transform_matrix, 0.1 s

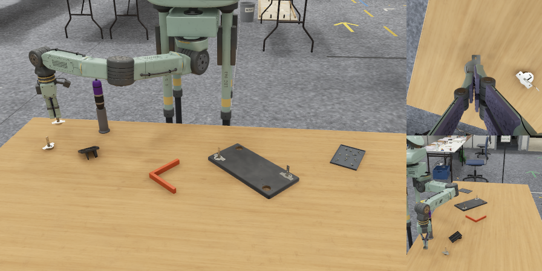R 403 -558 90, 0 0 -100, 92 39 0, 0. Base. Camera 1741 213 788, -86 -10 -50, -11 99 -1
matrix: -0.392 0.920 -0.004 0.403 0.920 0.392 0.003 -0.558 0.005 -0.003 -1.000 0.090; gripper: 0.000
base: 0.000 0.000 0.000

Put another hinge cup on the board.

matrix: -0.468 0.884 -0.016 0.416 0.883 0.468 0.014 -0.524 0.020 -0.008 -1.000 0.114
